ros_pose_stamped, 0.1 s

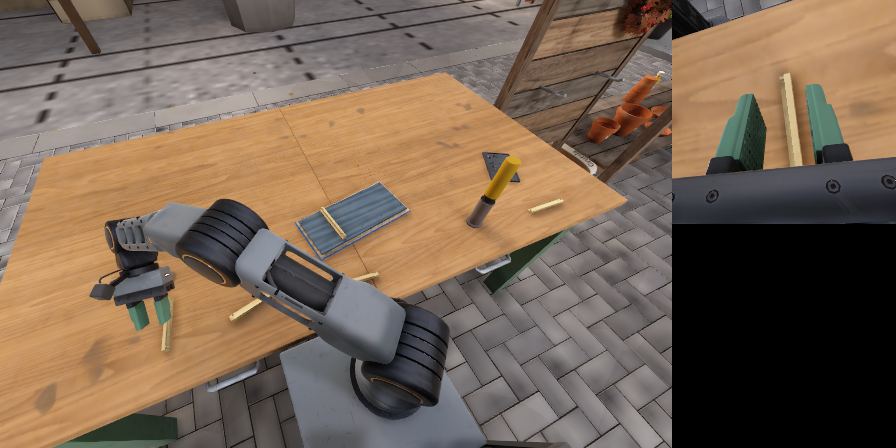R 344 426 68, -76 9 -65, 12 99 0, 34. Base. Camera 9 138 665, 56 -23 -79, -38 -92 0
pose: {position: {x: 0.3436, y: 0.4256, z: 0.0678}, orientation: {x: -0.053, y: -0.905, z: -0.024, w: 0.421}}
gripper: {position: 0.0344}
base: {forward: 0.0000, left: 0.0000, turn_left: 0.000}

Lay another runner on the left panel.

pose: {position: {x: 0.3437, y: 0.4256, z: 0.0666}, orientation: {x: -0.053, y: -0.905, z: -0.024, w: 0.421}}
gripper: {position: 0.0294}
